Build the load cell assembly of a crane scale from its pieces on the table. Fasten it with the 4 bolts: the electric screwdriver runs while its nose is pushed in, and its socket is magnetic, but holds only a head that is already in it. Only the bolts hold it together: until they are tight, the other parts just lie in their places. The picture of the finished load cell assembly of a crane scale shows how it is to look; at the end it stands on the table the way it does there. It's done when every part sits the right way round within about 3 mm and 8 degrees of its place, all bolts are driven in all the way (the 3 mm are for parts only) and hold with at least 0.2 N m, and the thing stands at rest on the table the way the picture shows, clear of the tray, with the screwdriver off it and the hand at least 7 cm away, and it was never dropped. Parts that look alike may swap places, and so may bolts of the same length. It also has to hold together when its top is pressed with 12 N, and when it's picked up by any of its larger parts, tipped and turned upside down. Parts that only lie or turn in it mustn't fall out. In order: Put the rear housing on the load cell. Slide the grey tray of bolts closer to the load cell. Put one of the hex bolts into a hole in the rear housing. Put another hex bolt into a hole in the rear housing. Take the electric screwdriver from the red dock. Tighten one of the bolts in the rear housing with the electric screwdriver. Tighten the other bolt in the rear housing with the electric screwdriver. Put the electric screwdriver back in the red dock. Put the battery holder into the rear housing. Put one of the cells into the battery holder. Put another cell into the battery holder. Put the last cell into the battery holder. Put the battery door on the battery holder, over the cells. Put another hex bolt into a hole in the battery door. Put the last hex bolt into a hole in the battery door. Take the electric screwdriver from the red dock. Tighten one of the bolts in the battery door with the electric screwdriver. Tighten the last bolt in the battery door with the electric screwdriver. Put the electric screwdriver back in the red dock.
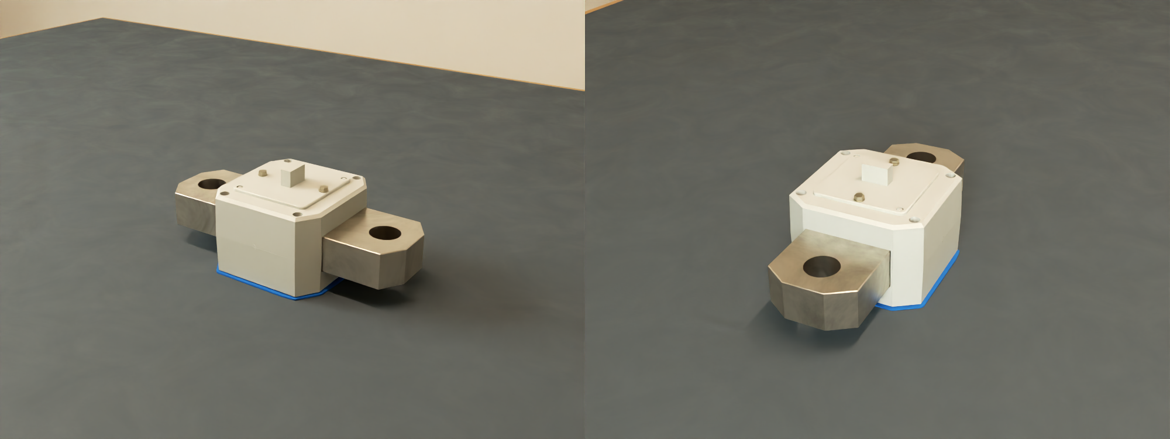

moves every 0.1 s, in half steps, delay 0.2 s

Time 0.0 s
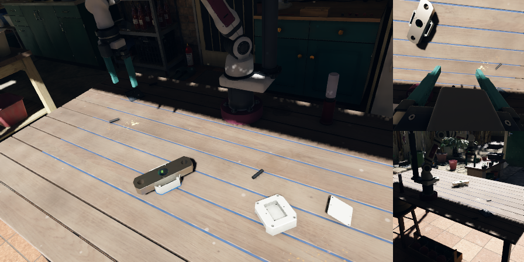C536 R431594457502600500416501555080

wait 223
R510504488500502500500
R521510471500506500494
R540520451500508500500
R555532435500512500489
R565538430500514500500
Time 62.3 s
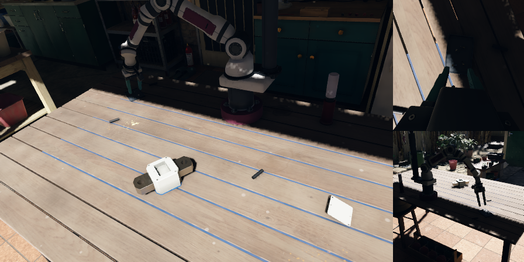C536 R406650553479591536586499551041

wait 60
R499506502
R496524507500502500500
R495538511
R493540510500502500500
R491532508499502502500
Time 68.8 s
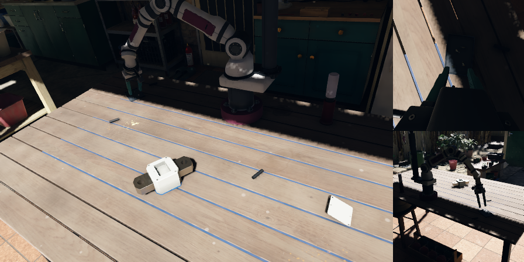C536 R405654555480591536586499551041

R497522503
R501514496
R505506491
R507504485
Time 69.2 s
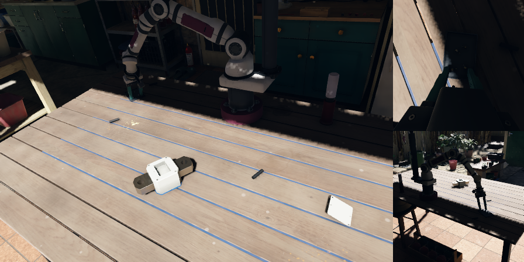C536 R404659556479591536587500550041

R509504478
R511504472
R511504470
R514504467
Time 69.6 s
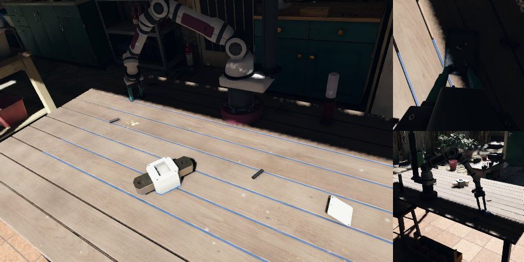C536 R405659552478590537587500550041

R516504461
R516504459
R519504458
R522504454
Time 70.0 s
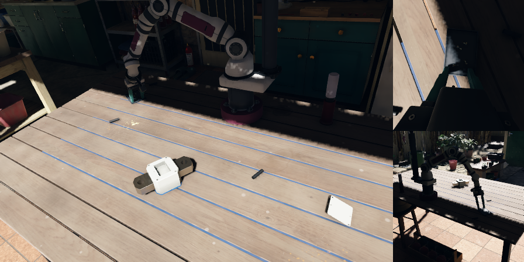C536 R408659545478590537587500550041

R522504454
R521504456
R520506454
R520506454
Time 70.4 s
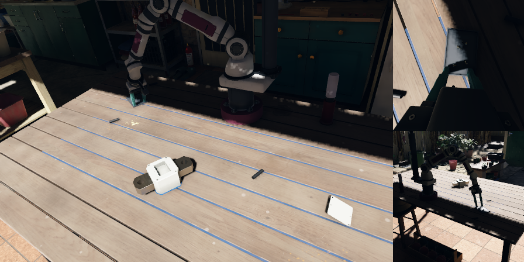C536 R412659537478590537587500550041

R520508454
R520506454
R521506452
R522506448
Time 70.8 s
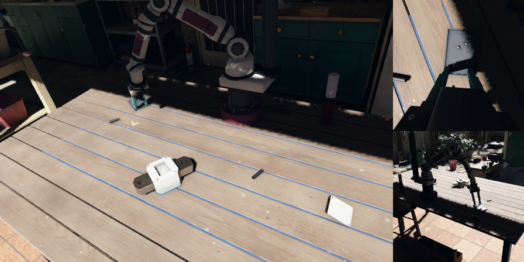C536 R415659528478590537587500550041

R521504452
R520504456
R516504461
R515504465
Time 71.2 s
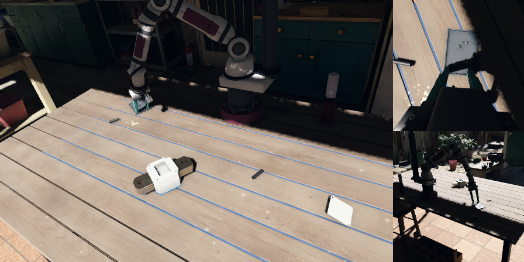C536 R418658520478590538587500550041

R515506465
R516508467
R516506469
R512504474
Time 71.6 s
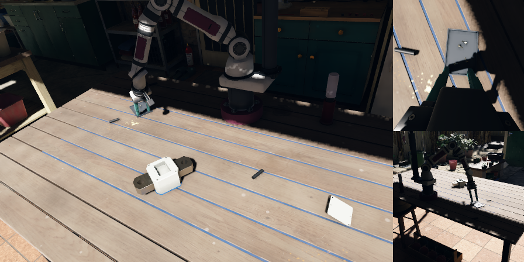C536 R420659514478590538587500550041

hold
hold
hold
hold
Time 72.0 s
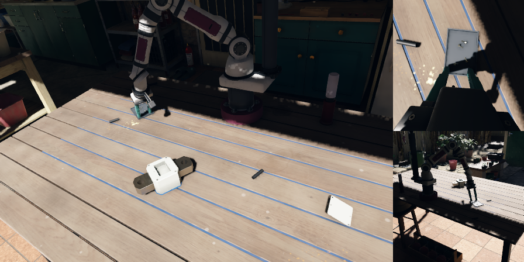C536 R422659511478590537587500550041

hold
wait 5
R503500497
R501490498
R497482503497500497505
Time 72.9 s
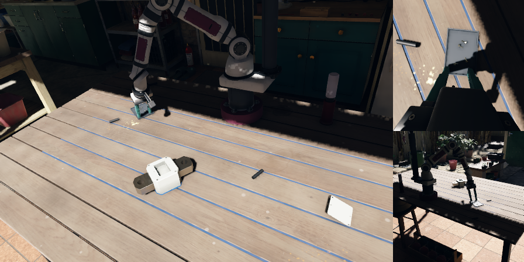C536 R422659511479590537587500550041

R490478512493498494500
R486480519490496493500
R484482520486496492500
R481484521484496491504
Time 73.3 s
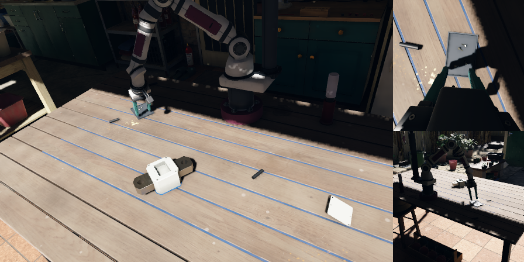C536 R420655512481593533586499551046

R480486525482494490500
R479486529483492489504
R476484532479492485500
R473482534477492485504
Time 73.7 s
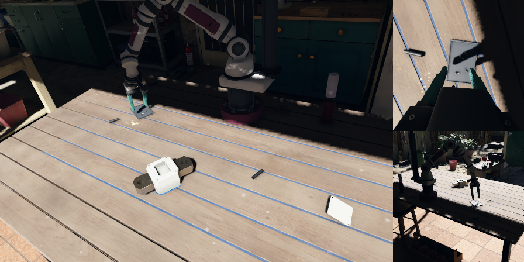C536 R416652517488597520584500554054

R474482532477492485500
R477486529479492487500
R484496520486494492500
R490504512493496496500
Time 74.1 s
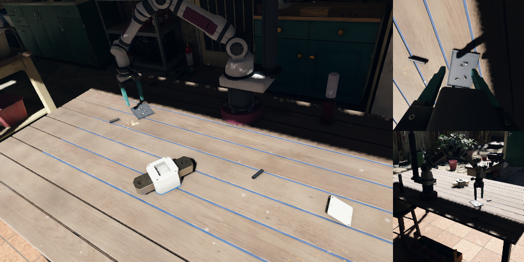C536 R411648524498600503581500558058

R496504505
R499502502500500500505
R500500500500500500500
hold
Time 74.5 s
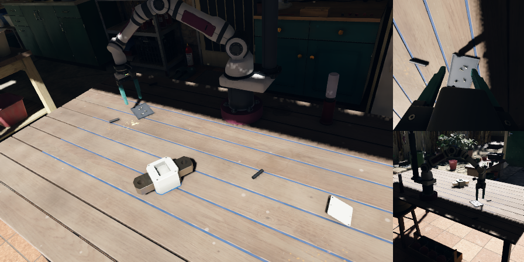C536 R410648525500600499580500560059

R500500500500500500497
hold
hold
hold
hold
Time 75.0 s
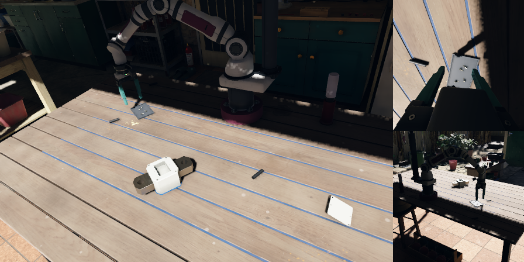C536 R410648525500600499580500560060

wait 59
R501500498500504500503
R501500496500512500500
R504500493500520500492
R505502491500530500500
R507502490500536500489
